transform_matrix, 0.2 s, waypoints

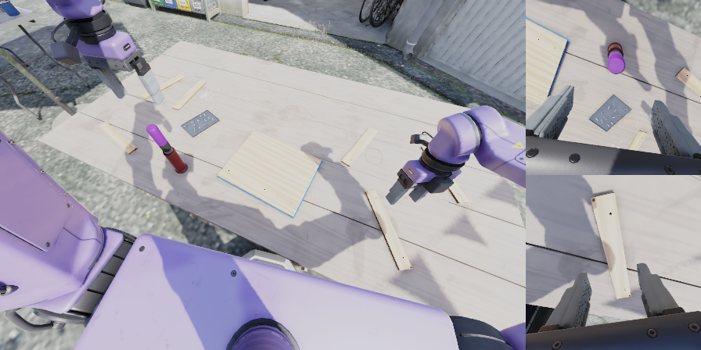R 388 -319 883, -20 -7 -98, 32 -95 0, 58. L 427 402 1056, 0 0 -100, 0 100 0, 94. Base. Camera 115 15 1329, 49 11 -86, 22 -97 0
right matrix: 0.928 0.316 -0.200 0.388 0.308 -0.949 -0.069 -0.319 -0.212 0.002 -0.977 0.883; gripper: 0.058
left matrix: -1.000 0.003 -0.001 0.427 0.003 1.000 -0.002 0.402 0.001 -0.002 -1.000 1.056; gripper: 0.094
base: 0.000 0.000 0.000

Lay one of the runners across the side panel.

right matrix: 0.928 0.315 -0.199 0.388 0.308 -0.949 -0.068 -0.320 -0.210 0.002 -0.978 0.841
left matrix: -1.000 0.003 -0.001 0.428 0.003 1.000 -0.002 0.402 0.001 -0.002 -1.000 1.056
